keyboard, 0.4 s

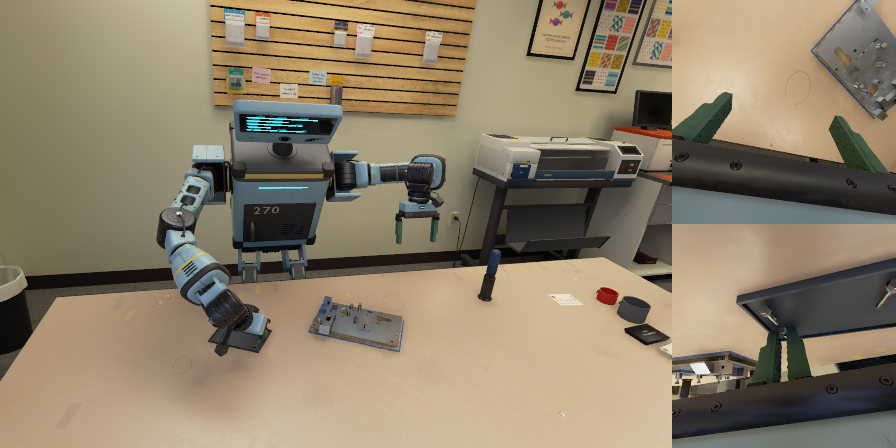R -158 710 894, 30 76 57, -94 11 34, 8. L 292 497 1129, 5 98 -17, -96 0 -28, 110. Base. Camera 731, 3 38 92, 100 -7 0

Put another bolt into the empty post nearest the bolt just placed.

R> d10 r31 w8 k2 q2 j1 x2
